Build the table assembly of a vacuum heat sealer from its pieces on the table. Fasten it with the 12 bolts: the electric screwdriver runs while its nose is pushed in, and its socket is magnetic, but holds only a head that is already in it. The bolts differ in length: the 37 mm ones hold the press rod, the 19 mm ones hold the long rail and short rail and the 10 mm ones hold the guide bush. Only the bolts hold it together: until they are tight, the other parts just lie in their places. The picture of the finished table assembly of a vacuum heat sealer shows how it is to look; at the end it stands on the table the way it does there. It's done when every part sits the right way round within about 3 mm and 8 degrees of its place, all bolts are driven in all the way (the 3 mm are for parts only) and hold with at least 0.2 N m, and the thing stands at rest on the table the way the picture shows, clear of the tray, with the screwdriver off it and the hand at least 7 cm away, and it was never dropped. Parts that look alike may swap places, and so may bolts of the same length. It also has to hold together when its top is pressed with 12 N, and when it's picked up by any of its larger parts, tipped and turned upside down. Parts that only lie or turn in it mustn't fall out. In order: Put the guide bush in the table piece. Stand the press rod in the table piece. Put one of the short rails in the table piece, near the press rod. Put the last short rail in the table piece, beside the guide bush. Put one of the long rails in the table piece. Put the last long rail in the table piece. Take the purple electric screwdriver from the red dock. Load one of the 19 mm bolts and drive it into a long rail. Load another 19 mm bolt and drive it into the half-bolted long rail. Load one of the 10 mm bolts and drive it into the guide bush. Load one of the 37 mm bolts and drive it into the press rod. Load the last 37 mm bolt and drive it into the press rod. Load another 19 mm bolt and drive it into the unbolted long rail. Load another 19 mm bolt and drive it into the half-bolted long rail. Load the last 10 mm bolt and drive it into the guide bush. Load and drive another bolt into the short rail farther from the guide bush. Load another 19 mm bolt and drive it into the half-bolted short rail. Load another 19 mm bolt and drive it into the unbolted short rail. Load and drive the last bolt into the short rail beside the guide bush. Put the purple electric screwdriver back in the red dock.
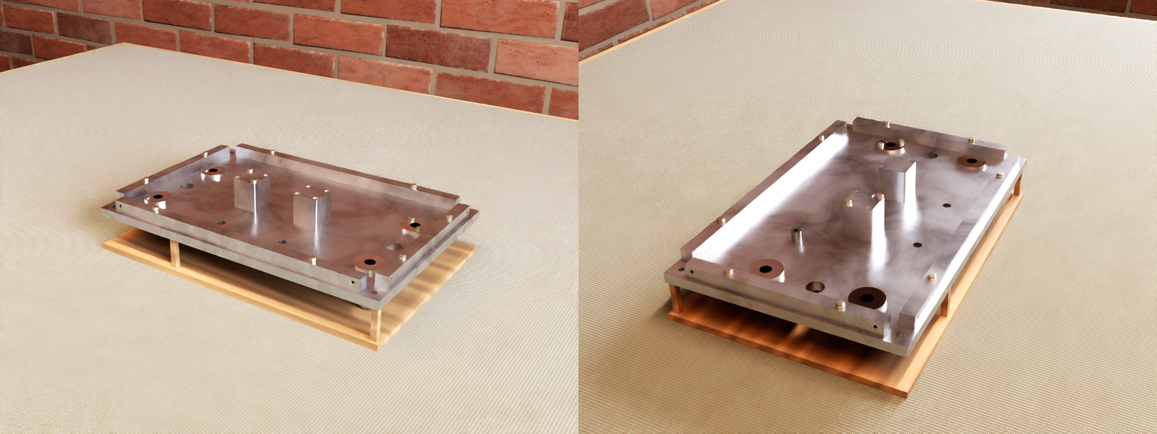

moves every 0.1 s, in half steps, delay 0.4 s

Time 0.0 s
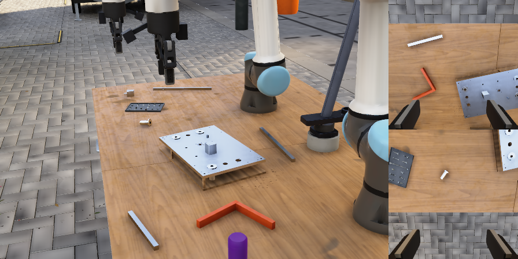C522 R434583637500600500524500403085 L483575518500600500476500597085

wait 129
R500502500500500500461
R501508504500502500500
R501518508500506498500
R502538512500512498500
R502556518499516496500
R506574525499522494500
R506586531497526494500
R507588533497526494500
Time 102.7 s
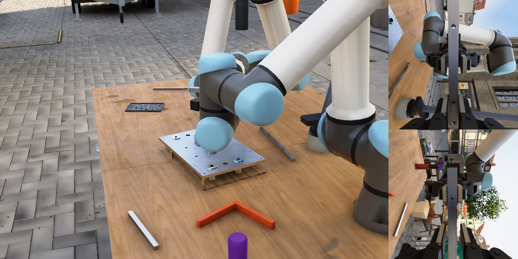C522 R516592546476500403500400500011 L527592538525501597500400500011

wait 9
L500500500500500500523
hold
hold
hold
hold
hold
hold
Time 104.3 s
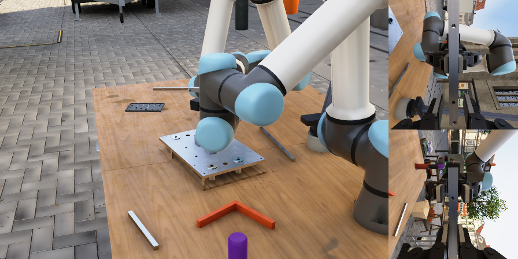C522 R516591546476499403500400500010 L527592538525501597500400500035

hold
L499500496
R500500502 L496500482
R501500506 L491500465
R501500508 L486500443
R502500512502500502500 L484500430
R499504520508500503500 L485500437
R496512529516500502500 L491500461
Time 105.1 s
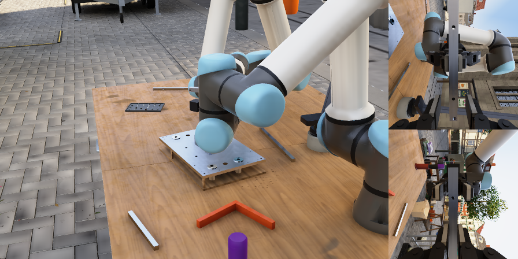C522 R516592546476500403500400500010 L527592535524501597500400501034

R489522534527500504500 L493500481
R481528541537498507500
R476534548547496508500
R475540552553494507500
R475540554555492506500
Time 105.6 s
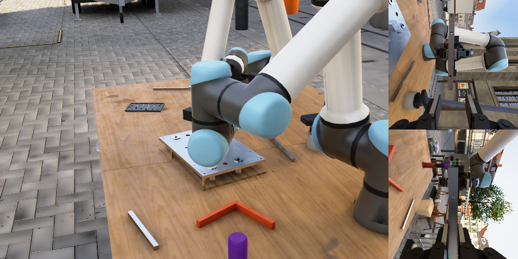C522 R516594552476507403502400492010 L523592521524501597500400501034

R475540554553492507500
R475540554553490507500
R474538556555488504500
R474538558557488504500
R476538558555486502500
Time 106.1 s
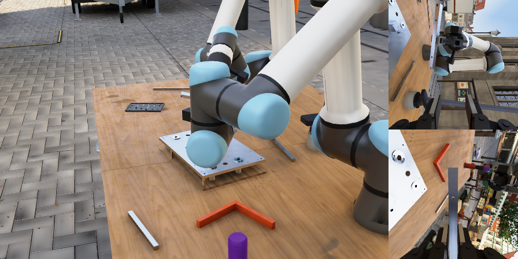C522 R509604565480546413512413452010 L523592520524500597500400500034

R478536558553484501500
R477534556551484501500
R475536556552482499500
R474540558552480497500
R475536554548480495500
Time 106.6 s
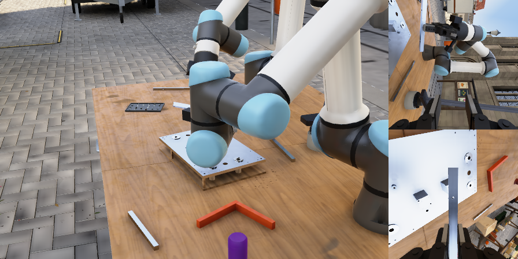C522 R502615580487581442523446419010 L523592520525501597500400500034

R476536548544482496500
R479540539538484495500
R484542530530488496500
R490540518518494498500
R497536506508498499500
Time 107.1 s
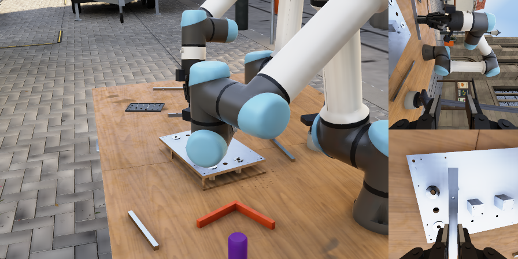C522 R496625595496598481539484409010 L523592520525501597500400501034

R498526500
R500516500
R500508500
R500502500
hold
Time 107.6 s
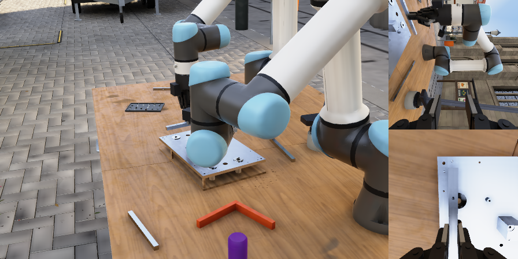C522 R493635601501600500545499411010 L523592520525501597500400501034

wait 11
R498500502
R497502506
R497504508
R497506510
R497504510
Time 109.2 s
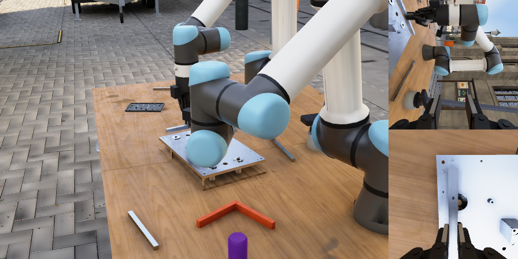C522 R493636601500600499545499411010 L523592520525501597500400501034

R497506508502498502500
R497508506
R497508506500500500500
R497508506
R498510502
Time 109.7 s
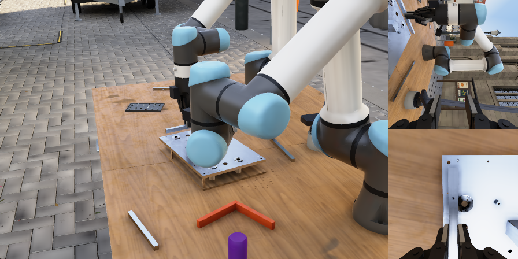C522 R492638603500600499545499411010 L523592520525501597500400501034

R500510500
R502508500
R500506500
R500504500
R500504500
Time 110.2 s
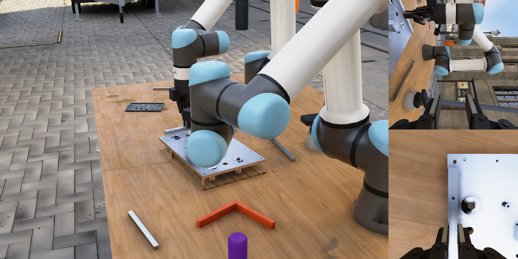C522 R492640605500600500546500411010 L523592520525501597500400501034

R500504500
R500504500
R500504500
R500506500
R500508500
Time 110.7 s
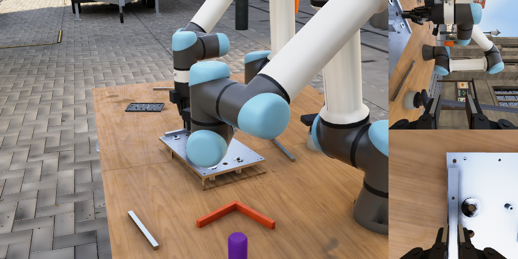C522 R492642605500600500546500411010 L523592520525501597500400501034

R500500500
hold
hold
hold
hold
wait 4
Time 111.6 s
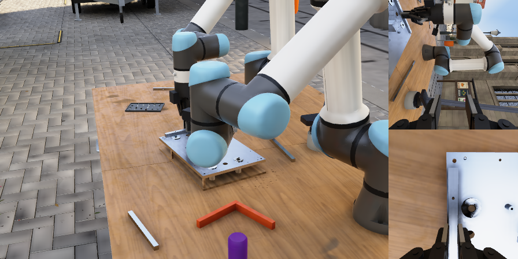C522 R492642605500600500546500411010 L523592520525501597500400501034

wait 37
R500502500 L498502498498500502503
R500504500 L493508495495500505500
R500506500 L486520490488500512497
L477532483476502519500
R500506500500500500516 L473542478469504526500
L468550474464504531500
L466554470462506532500
L463556467458508534500
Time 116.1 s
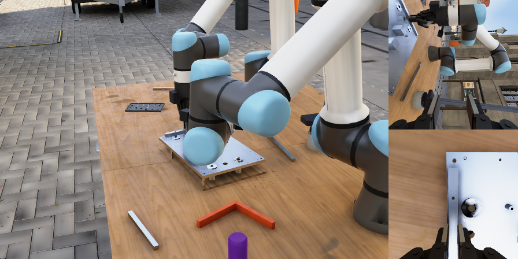C522 R492642605500600500546500411010 L521594519524506597505400505037

L461558467456510534500
L461554469458512532500
R500496500 L463554467458514532500
R500490500 L465554467458516530500
R500478500 L463554467455516528500
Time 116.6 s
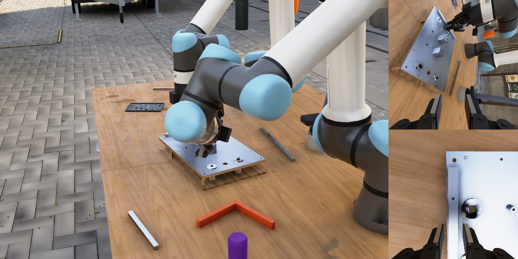C522 R492643605500600500546500411027 L511609511522546586536414537033

R500462500 L461554467455518528500
R500452500 L463556467455520526500
R498450500 L463558465453520525500
R500460500 L463556465453522525500
R500472500 L463554467454522520500
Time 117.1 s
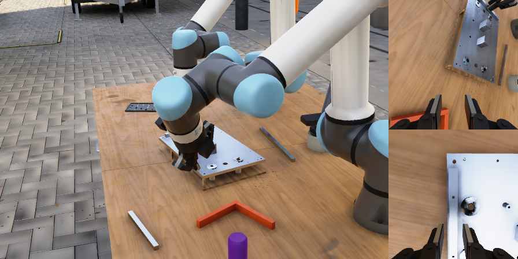C522 R492639605500600500546500411027 L501624501516579559563446556033

R500488500 L465548468458522518500
L468544470460520516500
L475534477467516513500
R500500500 L484522486479510507500
L493512493488506504500
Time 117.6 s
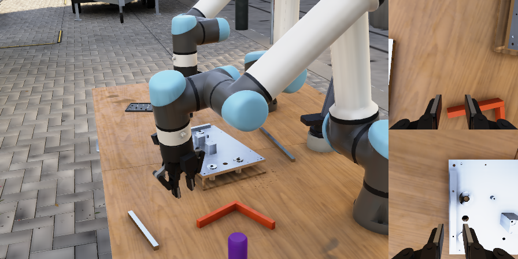C522 R492629605500600500546500411027 L490638492506598521582483555033

hold
L500502500
L500502500498500500500
hold
hold
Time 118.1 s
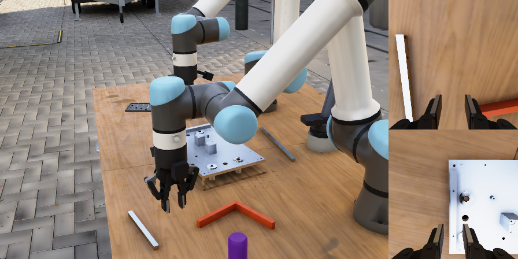C522 R492629605500600500546500411027 L485645488500600501588500547033

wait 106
L498500500
L490500501
L478500503
L462500503
L448500505
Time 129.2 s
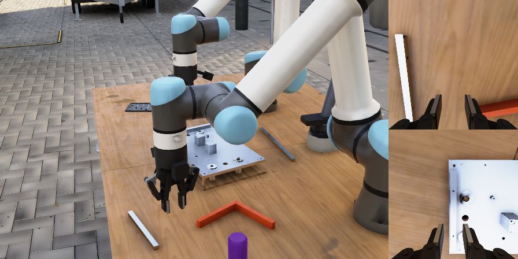C522 R492629605500600500546500411027 L485645488500600500588500547033

L430502508
L422502509
L432502507
L450500507
L468500504
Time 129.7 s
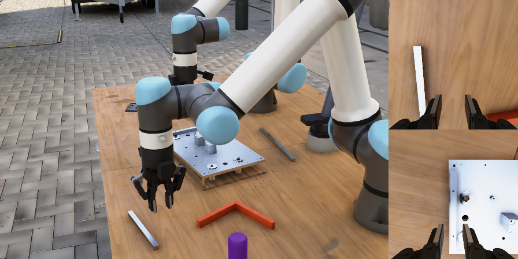C522 R492629605500600500546500411027 L478645489500600500588500547033

L482500502
L492500501
hold
hold
hold
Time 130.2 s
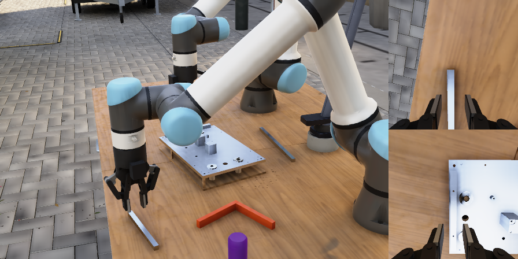C522 R492629605500600500546500411027 L461645491500600500588500547033

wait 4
L500504500
L500512500
L500520500
L500526498
L500528498
L500526500
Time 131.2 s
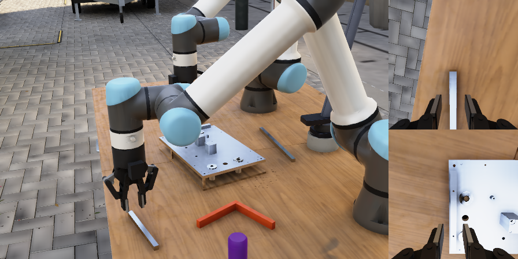C522 R492629605500600500546500411027 L461645491500600500588500547033

L500518500
L500512500
hold
hold
L500500500500500500468
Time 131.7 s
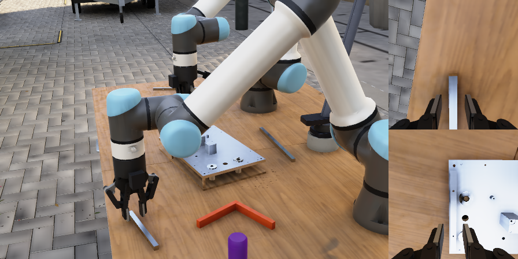C522 R492629605500600500546500411027 L461652491500600500588500547033

hold
hold
hold
hold
hold
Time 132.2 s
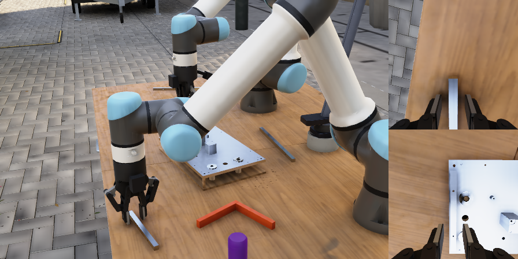C522 R492629605500600500546500411027 L461654491500600500588500547033

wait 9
R500498498500500500508 L500498500
R499492490495498497500 L500490500
R497486476491498493500 L500478500
R492476459484496488500 L498460500
R490468443480492485500 L498444502
R486456425473490480500 L503432506502502502500
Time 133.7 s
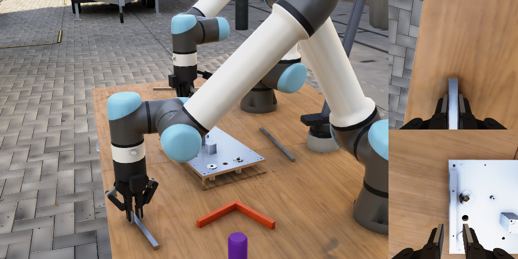C522 R492629605500600500546500411027 L461654491500600500588500547011

R484446413466490474500 L508430511503506504500
R484444411464490475500 L515438524507516505500
R486446413464490477500 L526450543511526509500
R486448411462490477500 L536462558514536514500
R486446411462490477500 L542468569515542520500
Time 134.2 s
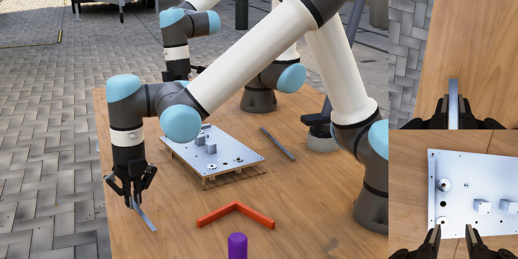C522 R490621592512598485549481415035 L461642491499600500588501547011

R487450419465492479500 L547470576515546524500
R489458435469494482500 L549468574515546524500
R491470453478496487500 L548470572513544524500
R494480469485498492500 L546472570512542525500
R496490484 L546472572510542527500
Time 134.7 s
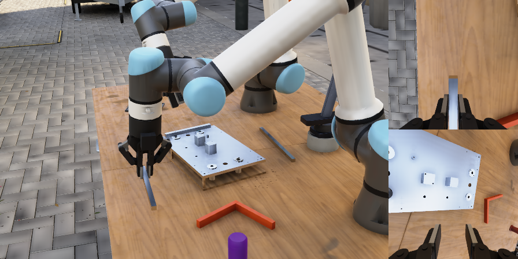C522 R486606568535584457549445432035 L469629504489599512597508522011

R499498496496500499500 L547472574510544531500
R500500500 L549472574509542533500
L549470574507542535500
L549470574505540536500
L547470574505538536500
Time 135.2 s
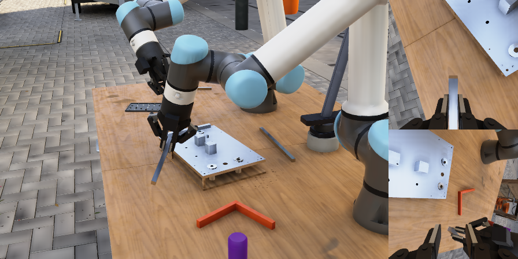C522 R484599556544572446545430444035 L482620524474592529593532483011

L544472569505536536500
L538476557502530530500
L528482543501520522500
L516490526502512514500
L508496513503508508500
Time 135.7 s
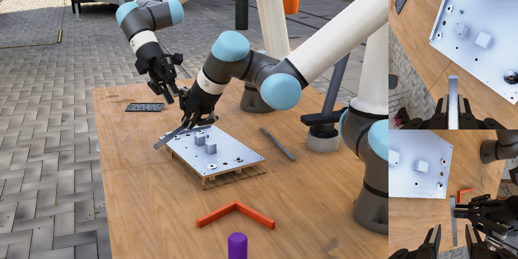C522 R484599556544571445545430445035 L495612544460579546566560454011

hold
L500500498500500500500
hold
hold
hold
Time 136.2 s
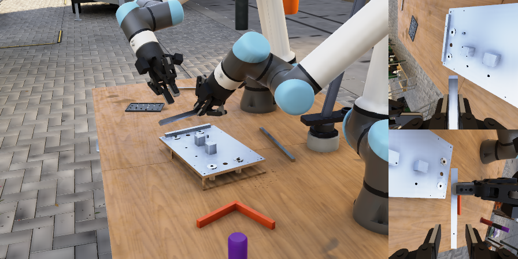C522 R484599556544571445545430445035 L502608554455571555545571445011

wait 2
R502502498
R503504495
R507510493
R511516488
R514522484
R517526479
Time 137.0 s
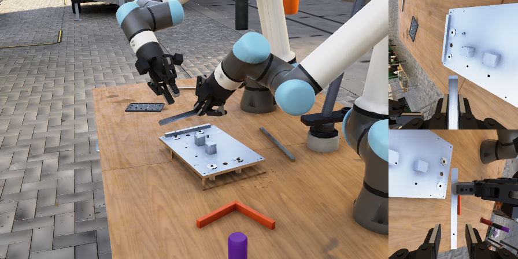C522 R484599556544571445545430445035 L502608554455570555544571445011

R519528477
R518524481
R516518486
R511512490
R505508495
